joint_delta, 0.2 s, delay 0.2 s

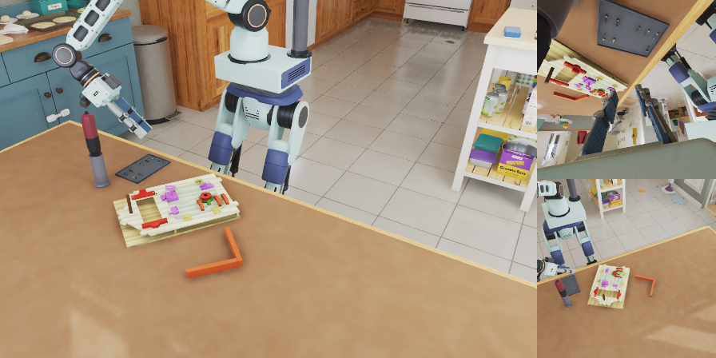R joints 22 55 -4 80 33 81 15, 499 -66 151, -23 65 -72, -86 -49 -17, 40. Torso joints 381. Base. Camera 1338 923 773, -71 -46 -54, -54 84 0

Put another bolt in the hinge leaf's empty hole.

R578557494484561545541500 B500500500
